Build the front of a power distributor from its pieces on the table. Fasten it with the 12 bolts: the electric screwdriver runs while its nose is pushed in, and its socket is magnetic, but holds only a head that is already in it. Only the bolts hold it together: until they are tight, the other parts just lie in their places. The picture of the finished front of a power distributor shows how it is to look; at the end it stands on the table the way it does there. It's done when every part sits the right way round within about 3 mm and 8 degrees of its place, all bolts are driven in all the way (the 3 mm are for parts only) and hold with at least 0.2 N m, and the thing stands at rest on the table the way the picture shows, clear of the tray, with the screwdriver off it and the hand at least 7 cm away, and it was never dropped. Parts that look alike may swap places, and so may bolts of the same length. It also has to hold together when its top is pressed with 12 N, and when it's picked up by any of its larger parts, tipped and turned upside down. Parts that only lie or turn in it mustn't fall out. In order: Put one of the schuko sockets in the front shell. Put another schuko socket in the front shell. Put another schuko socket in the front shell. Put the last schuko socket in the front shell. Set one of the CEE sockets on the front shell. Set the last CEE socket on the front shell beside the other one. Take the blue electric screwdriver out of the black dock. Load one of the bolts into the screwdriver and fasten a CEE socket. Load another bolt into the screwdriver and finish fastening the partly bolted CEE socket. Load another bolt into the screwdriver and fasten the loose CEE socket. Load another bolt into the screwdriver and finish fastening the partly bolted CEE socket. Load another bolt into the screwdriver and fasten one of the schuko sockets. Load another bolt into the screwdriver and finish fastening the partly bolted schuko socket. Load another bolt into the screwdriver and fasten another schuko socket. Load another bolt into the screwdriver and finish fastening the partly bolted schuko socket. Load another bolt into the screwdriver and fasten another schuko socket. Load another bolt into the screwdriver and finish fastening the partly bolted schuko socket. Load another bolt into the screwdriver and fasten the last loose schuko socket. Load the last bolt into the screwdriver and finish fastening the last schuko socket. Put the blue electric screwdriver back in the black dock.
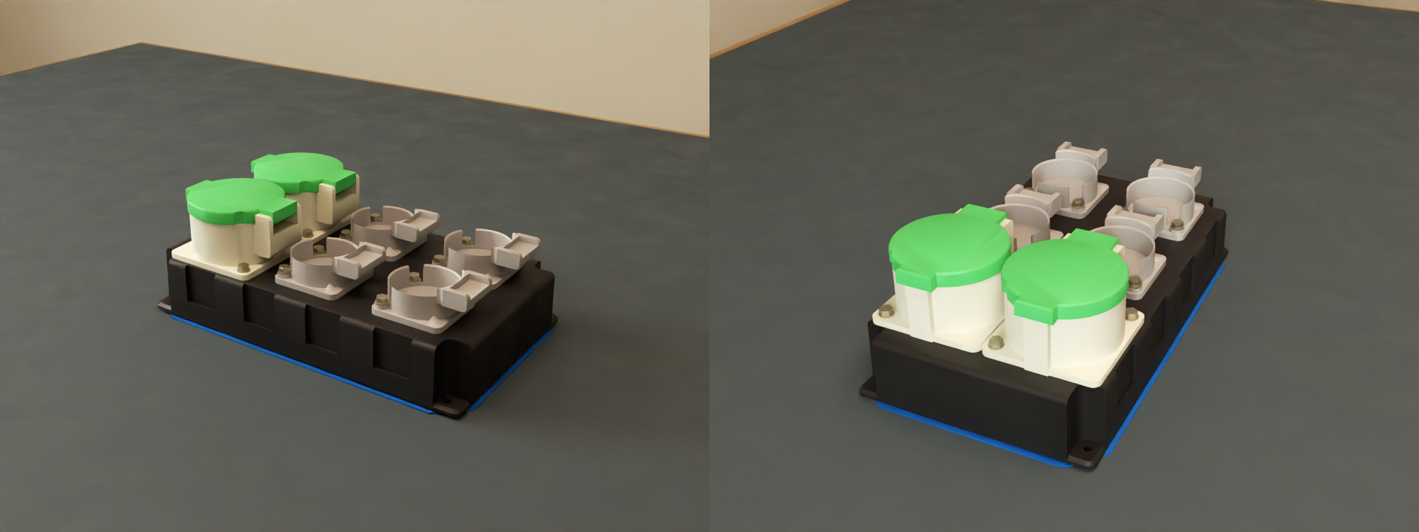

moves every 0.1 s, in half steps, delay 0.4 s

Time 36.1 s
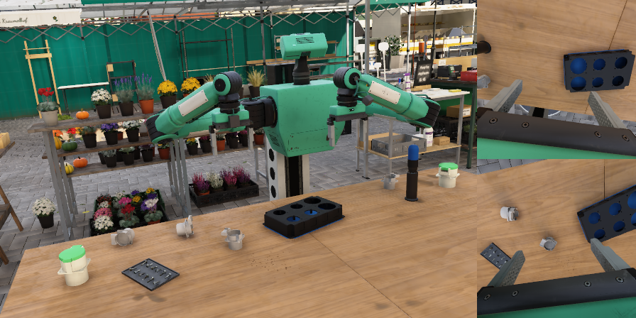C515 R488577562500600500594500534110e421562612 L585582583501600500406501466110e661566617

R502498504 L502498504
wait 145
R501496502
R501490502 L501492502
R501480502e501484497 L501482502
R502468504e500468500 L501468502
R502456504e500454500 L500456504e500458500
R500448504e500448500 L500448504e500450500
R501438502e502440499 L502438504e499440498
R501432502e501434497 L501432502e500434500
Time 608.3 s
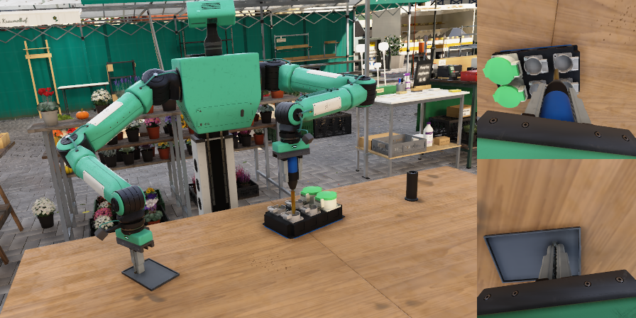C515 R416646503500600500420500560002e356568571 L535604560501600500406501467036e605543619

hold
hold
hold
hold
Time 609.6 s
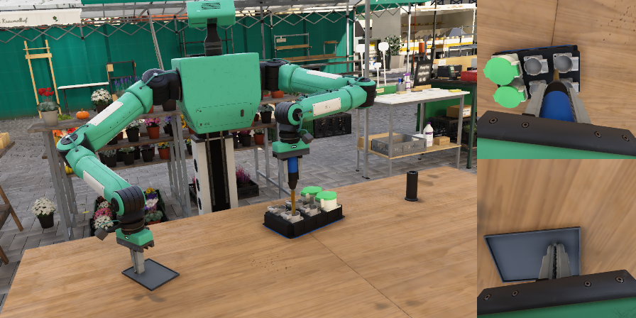C515 R416646503500600500420500560002e356568571 L534604560503600500405503468036e604550620

hold
hold
hold
hold
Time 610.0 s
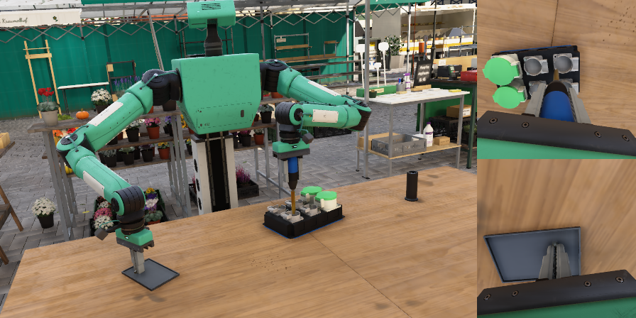C515 R416646503500600500420500560002e356569571 L535604560501600499406501467036e601566623

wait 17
R501488502 L500498504
R501472502 L500484504
R515458510501490493500 L496466502e503476489
R533456523503474485500 L491450500e505454479
R553462534503458476500 L467442493e490442462
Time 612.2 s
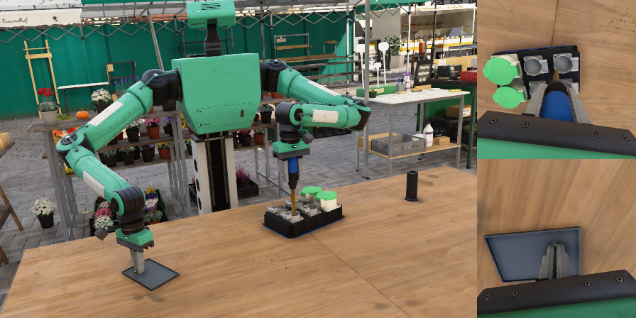C515 R416646503500600500420500560002e356569571 L535604560501600500406501467036e601566623

R568472540500446468500 L440446483e472440445
R571480541498438463500 L420452476e450450434
R568484540497436461500 L412454473e444446432
R566484537491438459500 L411456471498498501500e437448436
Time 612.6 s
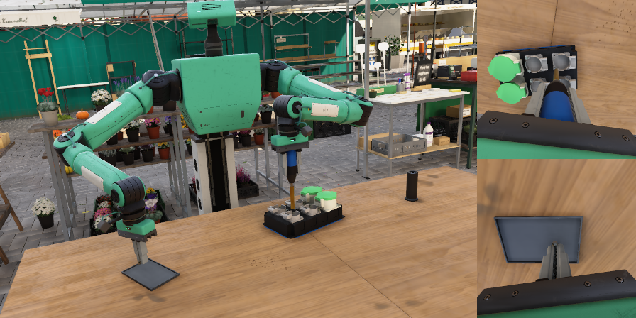C515 R421639506506600502414505550002e354566571 L533597560501600499406501467036e601561621

R564484538487442457500 L413458471
R560482538483444457500 L412456473
R559482536480444456500 L412458473498500501500
R558480534476446456500 L417458473e424472453
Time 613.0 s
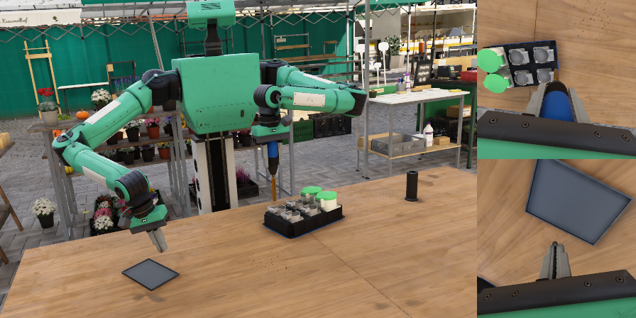C515 R435635514530595508405529509002e352567573 L517588554502600499406501467036e593549609

R556482535472448454500e503530514 L422464475
R555482534468450454500 L440476483
R554480532465454453500 L461490492
R557484537464458451500 L483506498
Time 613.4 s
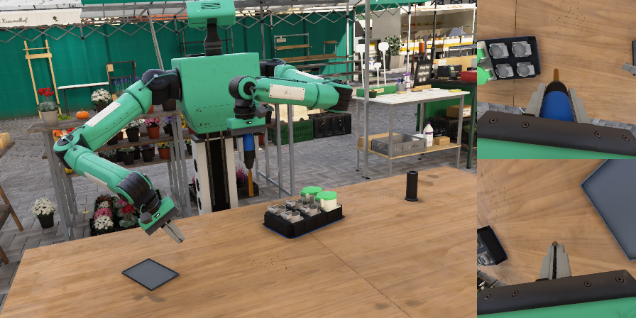C515 R447632521554583514423555467002e351570576 L498580548501600499406501466036e577543597

R556478535461460451500 L496510500
R556478535457464451500 L501508502
R558478534455466452500 L502502504
R560478538454470450500
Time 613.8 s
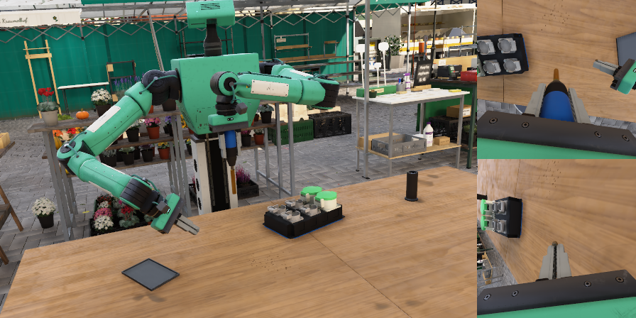C515 R458628527573566519461563432002e352576580 L487577544501600499406501466036e566538591

R562476539451474449500
R567476543451480449500
R571472545452484451500
R555468538464490463500
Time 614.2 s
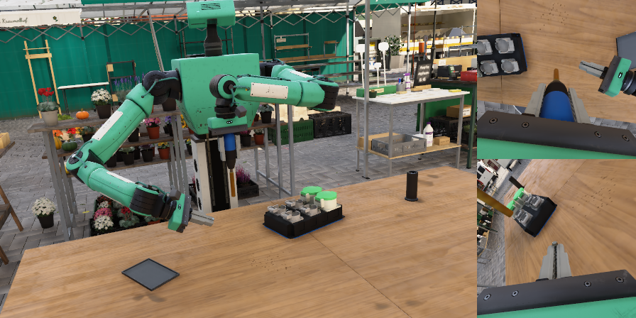C515 R470624534587544523501545410002e355586585 L486578544501600498406500466036e565540591

R533464523479494479500
R513472511491498491500
hold
R500496504
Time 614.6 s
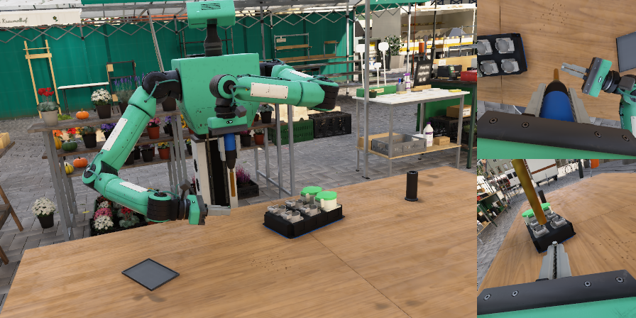C515 R484619543595519525524508403002e364599593 L486578544501600498406500466036e565540591

hold
hold
hold
R501498502
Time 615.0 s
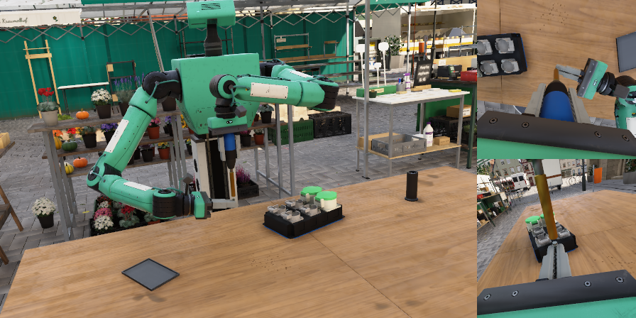C515 R486615544596515525525500403002e366602595 L486578544501600498406500466036e565540591

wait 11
L502502504
L502508504
L502510504
L502508504
L502508504
L502508504
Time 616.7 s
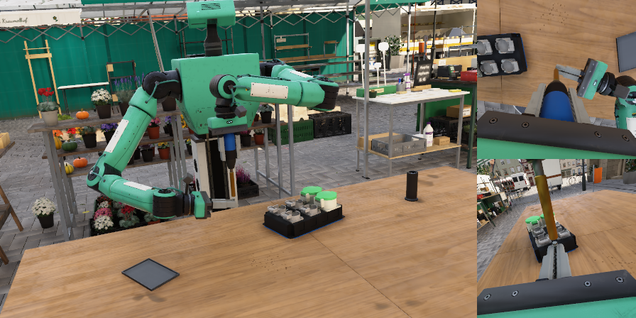C515 R486615544596515525525500403002e366602595 L486579544501600498406500466036e565540591

L500508504
hold
L499506503
hold
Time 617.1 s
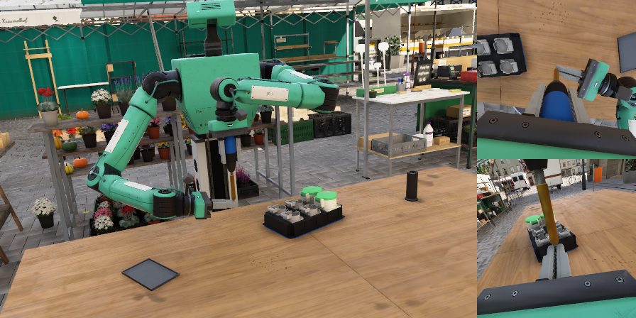C515 R486615544596515525525500403002e366602595 L486581544501600498406500466036e565541591

L499502503
hold
hold
hold
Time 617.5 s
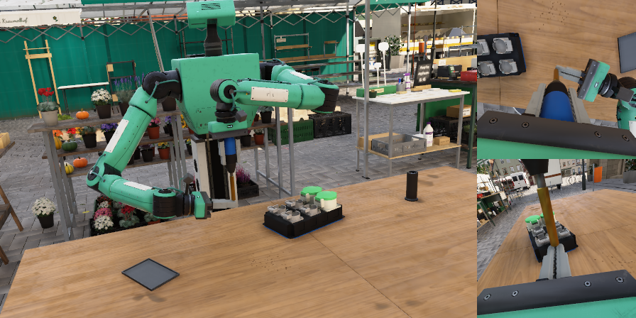C515 R486615544596515525525500403002e366602594 L486582544501600498406500466036e565542591

L502504504
hold
L503502505
L502500504
L502500504
hold
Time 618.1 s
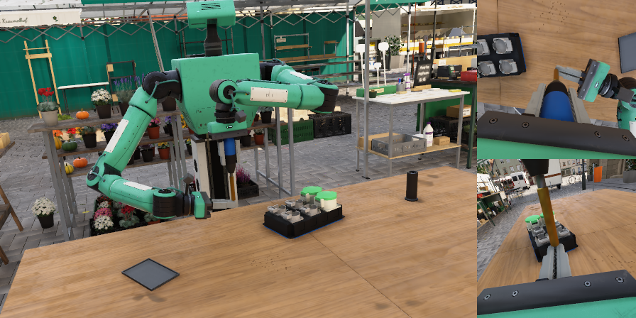C515 R486615544596516525525500403002e366602594 L486582544501600499406501466036e565542591

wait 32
R501496502500500500514
R501496502500500500510
hold
hold
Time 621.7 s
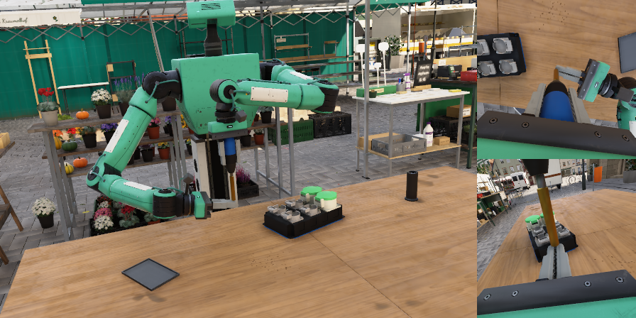C515 R486615544596515525525500403002e366602594 L486582544501600498406500466036e565542591

R499500503 L500492504
R488498500 L500478504
R475492496 L505466504
R461480492 L526468506
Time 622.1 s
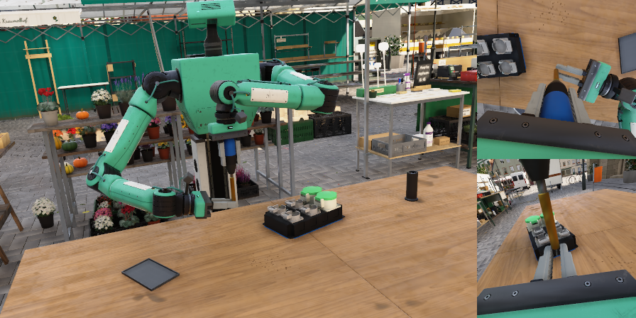C515 R486615544596515525525500403013e366602594 L486583544501600498406500466036e565542591

R454466491 L551480510
R449456490 L579500515
R451450490 L597518517
R461456492 L602526519
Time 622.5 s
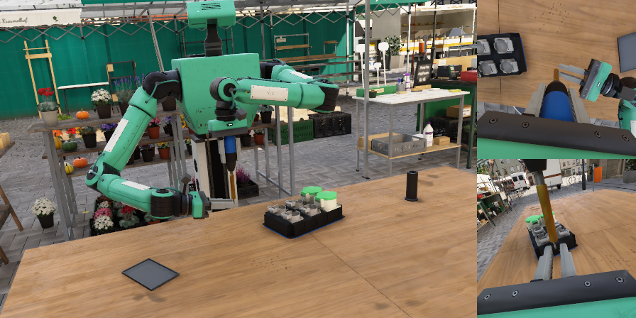C515 R484614543596515525525500403012e365601595 L486579544501600499406500466036e565540591

R472468495 L601528517e577514549
R486482499 L599528518
L597528519499500498500
L598528521
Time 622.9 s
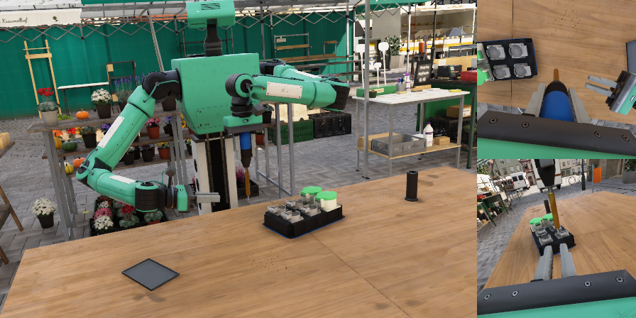C515 R474606541596515525525500403012e357596595 L501579546501600498406500466036e577542597

L597528519
L584530515
L564530513e536508540
L534530508
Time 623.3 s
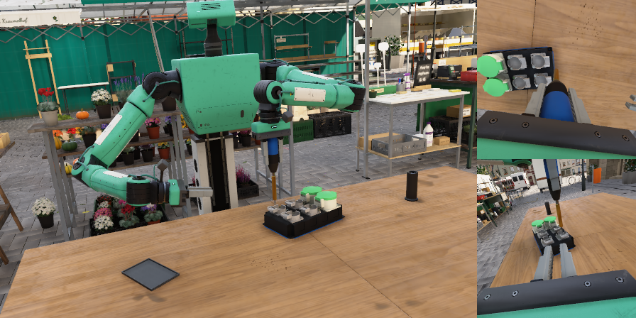C515 R470602540596515525525500403012e354593595 L521586549501600498406500466036e593545608

L512528505
L499518503
hold
hold
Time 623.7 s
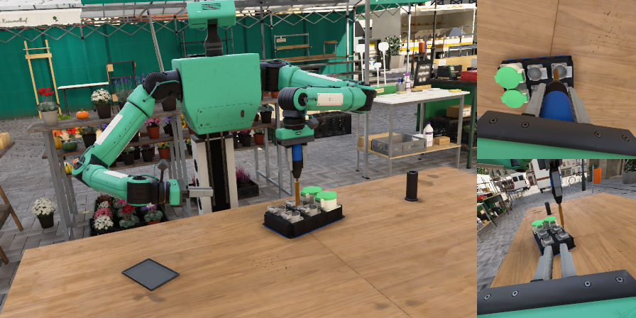C515 R470602540596515525525500403012e354593595 L539593552501600498406500466036e604548618

hold
hold
hold
hold
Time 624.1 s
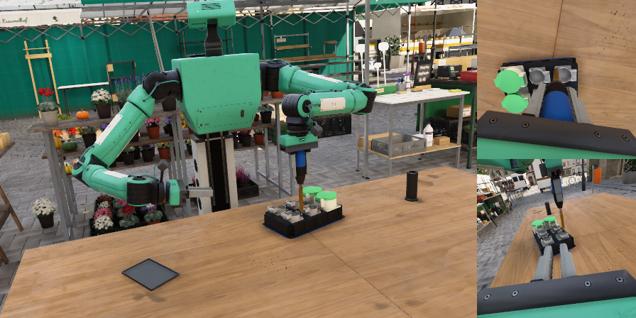C515 R470602540596515525525500403012e354593595 L540597553502600498406501466036e604550620

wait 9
L499500503
L499504503
L499506503
L499506503
L499508503
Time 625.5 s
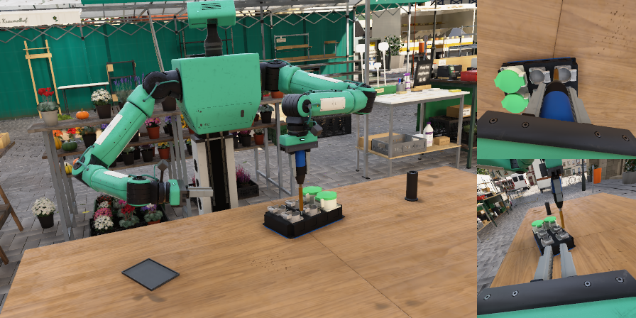C515 R470602540596515525525500403012e354593595 L540597552502600498406501466036e604550620

L499508503
L501504502
L503500501
hold
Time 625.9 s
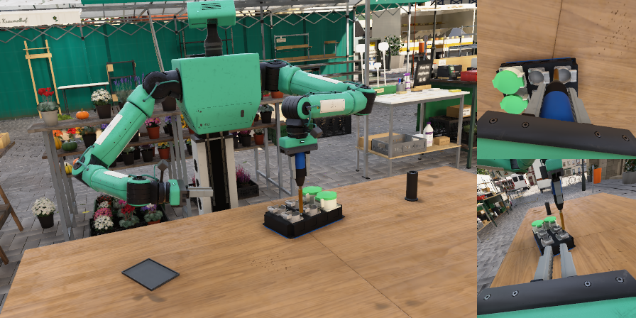C515 R470602540596515525525500403012e354593595 L540599552502600498406501466036e604550620

L502496504
hold
L498496505
hold
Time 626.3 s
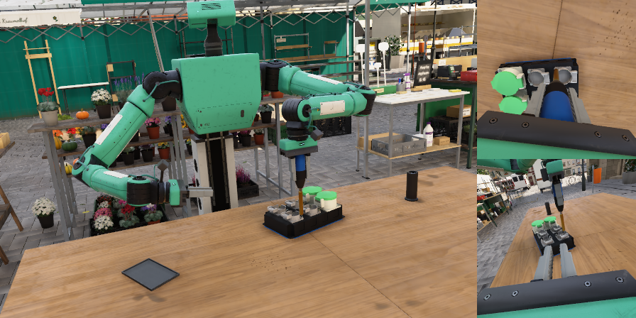C515 R470602540596515525525500403012e354593595 L540601552501600498406501466036e604551620

L497496504
L498496501
hold
L500496500
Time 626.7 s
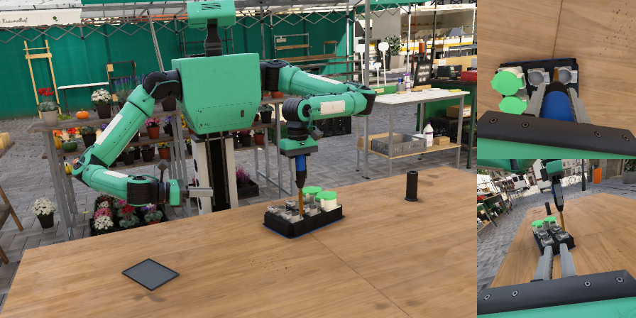C515 R470602540596515525525500403012e354593595 L540601553501600498406501466036e604551620

L503496501499500503500
hold
L502494504
hold
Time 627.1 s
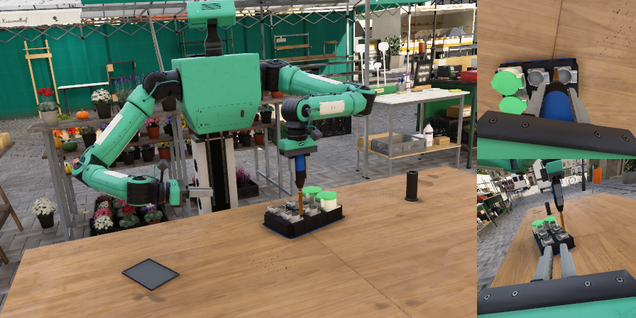C515 R470602540596515525525500403012e354593595 L540601552502600498406501466036e604551620

hold
L499496503
hold
hold
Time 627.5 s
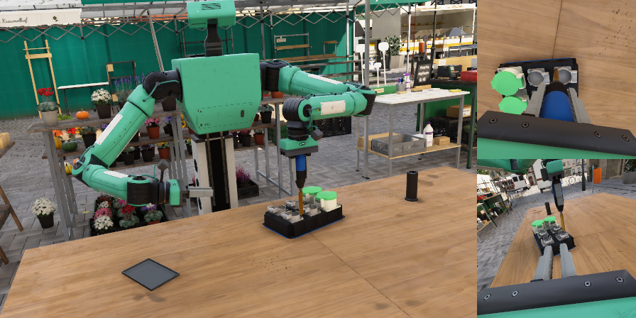C515 R470602540596515525525500403012e354593595 L540601552501600498406500466036e604551620

hold
L499502503
L500506504
L500510504
L500510504
L501514502
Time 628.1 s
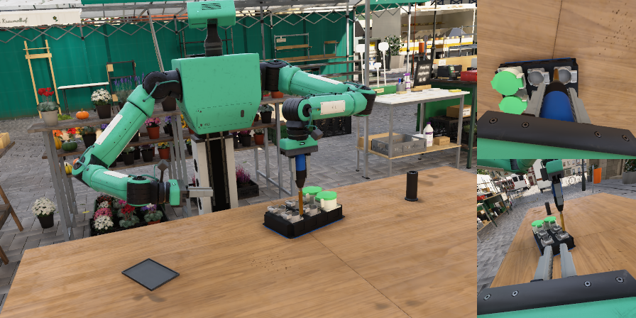C515 R470602540596515525525500403012e354593595 L540601552501600498406500466036e604551620

L501510502
hold
hold
L500510504
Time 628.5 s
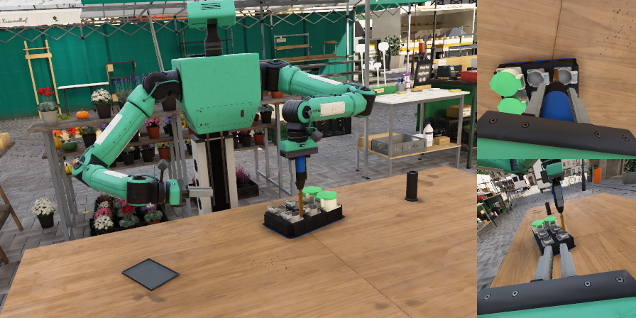C515 R470602540596515525525500403012e354593595 L540602553501600497406500466036e604552621

hold
L503506505
L503510505
hold
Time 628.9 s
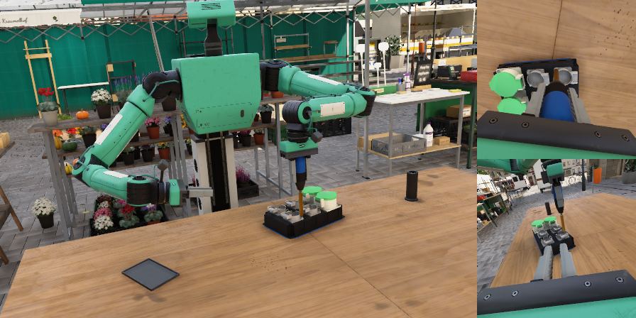C515 R470602540596515525525500403012e354593595 L540603553501600497406500466036e604552621

hold
L502510504
hold
L500512504
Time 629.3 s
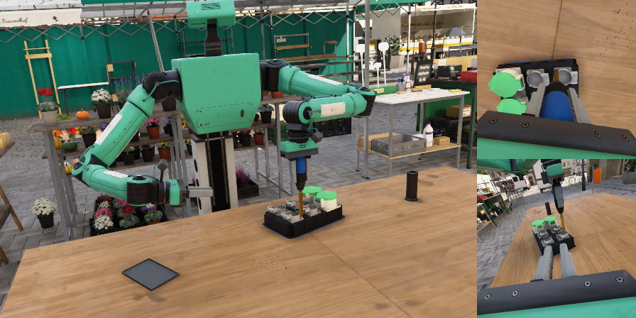C515 R470602540596515525525500403012e354593595 L540603553501600497406500466036e604553621

L499510503
hold
L497510504
hold
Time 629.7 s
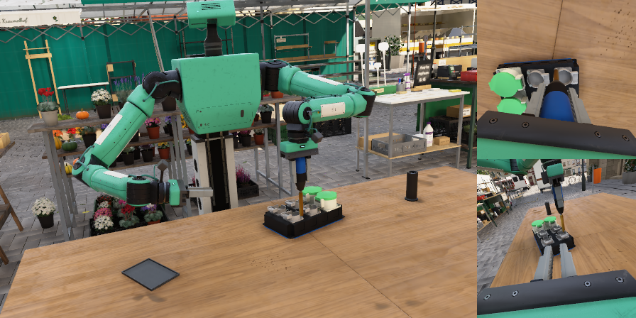C515 R470602540596515525525500403012e354593595 L540603553501600497406500466036e604553621

L497510504
hold
hold
hold
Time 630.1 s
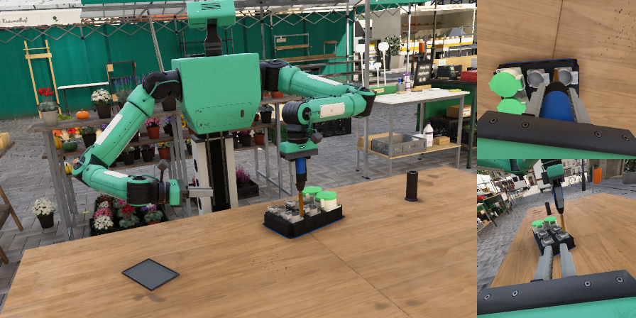C515 R470602540596515525525500403012e354593595 L540603552502600498406501466036e604553620

L499510503
hold
L500508504
L500508504
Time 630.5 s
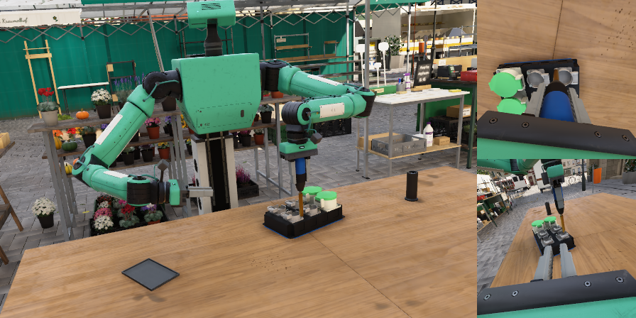C515 R470602540596515525525500403012e354593595 L540603552502600498406501466036e604553620

L500510504
hold
hold
L499510503
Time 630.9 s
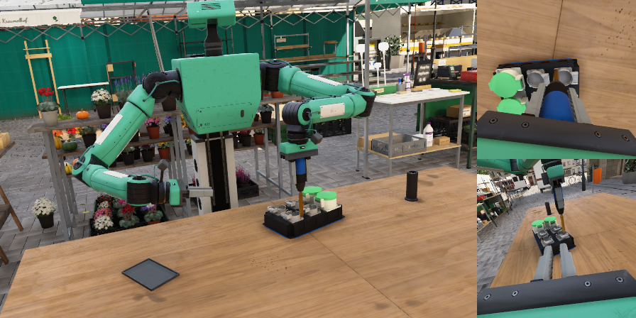C515 R470602540596515525525500403012e354593595 L540604553502600498406501466036e604553620

hold
hold
hold
hold
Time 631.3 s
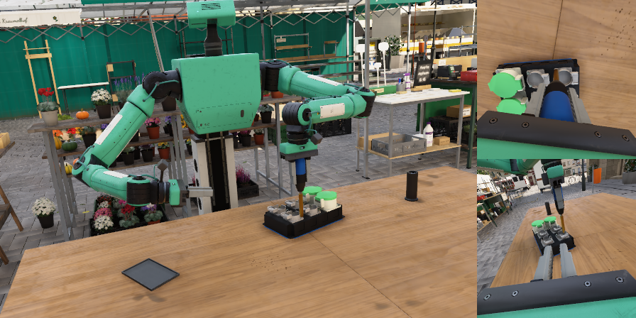C515 R470602540596515525525500403012e354593595 L540604553502600498406501466036e604553621

L499510503
hold
hold
hold
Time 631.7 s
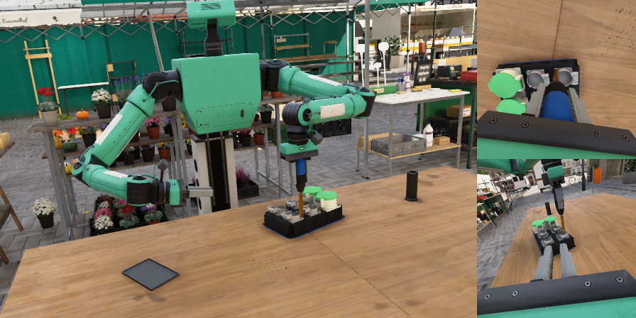C515 R470602540596515525525500403012e354593595 L540604552502600498406501466036e604553621

hold
Le445652524
hold
hold
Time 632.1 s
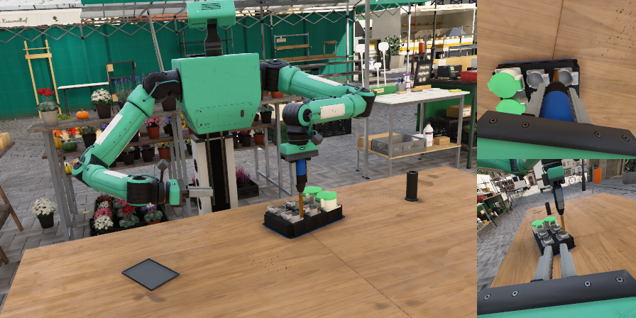C515 R470602540596515525525500403012e354593595 L540604552501600498406501465036e604553621

hold
hold
hold
hold
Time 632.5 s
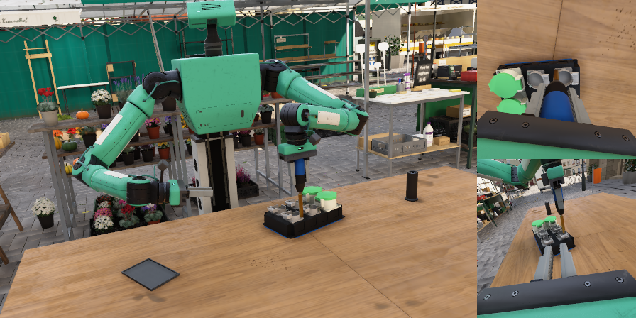C515 R470602540596515525525500403012e354594595 L540604552502600498406502466036e598569622

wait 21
L500502504
L500488504e510478497
L500472504e518456490
L504456507e522444490
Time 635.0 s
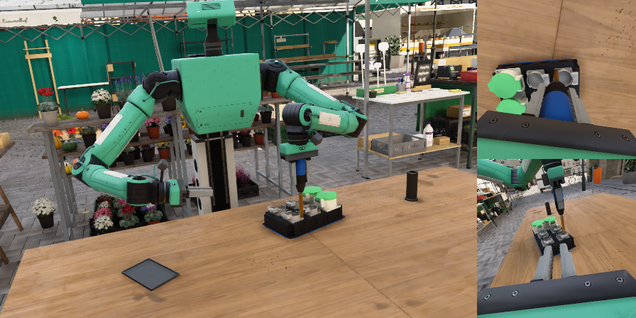C515 R470602540596515525525500403012e354593595 L540604552501600498406501466036e597572623

L516436512e531430494
L537426521e544420510
L555424529e550422525
L567426534e554426539
